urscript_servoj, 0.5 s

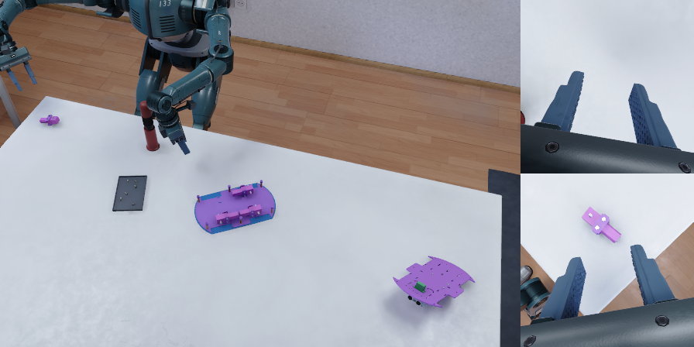R joints 89 72 -79 93 110 -73 -37, 509 -333 143, 29 46 -84, 84 -55 -1, 46. L joints 91 27 -86 50 -101 107 -34, 588 305 96, -15 23 -96, 82 57 1, 46. Torso joints 253. Base. Camera 1742 921 1378, -64 -19 -74, -29 96 0
servoj([1.5469, 1.2534, -1.3874, 1.6249, 1.9180, -1.2672, -0.6440]) # right
rq_move(149) # right
servoj([1.5901, 0.4792, -1.4990, 0.8706, -1.7645, 1.8699, -0.5969]) # left
rq_move(149) # left
set_torso([0.253])
set_base([0.000, 0.000, 0.0000])

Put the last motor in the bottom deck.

servoj([1.4664, 1.0319, -1.4561, 1.2528, 2.0781, -1.4372, -1.3520]) # right
servoj([1.5921, 0.4794, -1.4912, 0.8716, -1.7691, 1.8777, -0.5980]) # left
set_torso([0.250])
